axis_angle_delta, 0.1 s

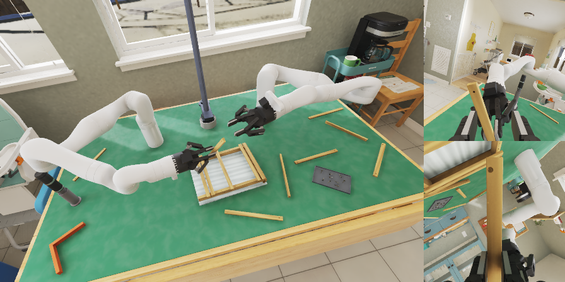R 417 -57 221, -25 96 -13, -86 -16 48, 15. L 407 57 313, 25 -97 -5, -93 -26 27, 39. Camera 908 -95 795, -69 8 -72, 21 97 -10

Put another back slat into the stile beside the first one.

right position: -1.0 2.5 0.9; rotation: 0.80 -0.60 0.07 9.3; gripper: 0.0
left position: 0.3 0.3 0.5; rotation: -0.81 0.58 0.10 4.2; gripper: 3.6
